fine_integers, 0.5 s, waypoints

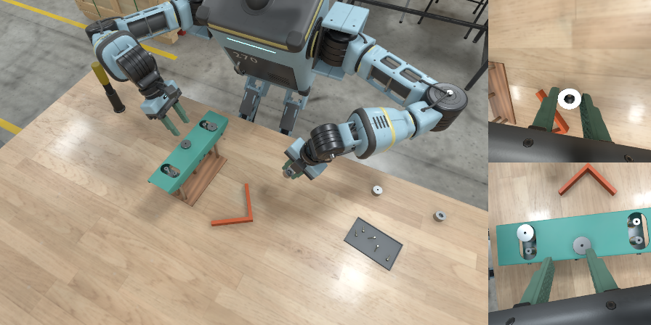R 495 -71 232, 0 41 -91, 100 5 2, 44. L 424 263 115, 0 -36 -93, 26 90 -34, 30. Base. Camera 904 369 901, -47 -27 -84, -46 89 -2
49506,-7132,23188,-19344,-20453,-4407,4383,42351,26277,11497,4024,30150,-5545,2979,0,0,0

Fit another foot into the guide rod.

47466,-9584,25006,-17067,-17688,-7770,4383,42267,16489,17052,3778,28144,-10943,1478,1,7,1
